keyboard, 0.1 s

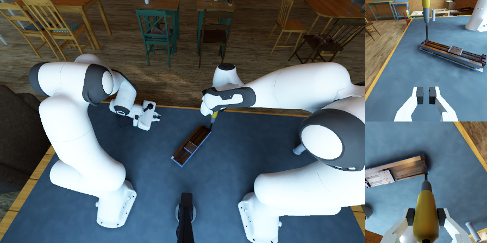R 182 669 564, 0 100 0, 80 0 60, 34. L -156 787 601, 94 34 -8, -10 4 -99, 9. Camera 904, 0 81 59, 100 0 0

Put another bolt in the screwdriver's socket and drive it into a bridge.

R> f2 x34 L> a20 f5 w11 i1 e1 j5
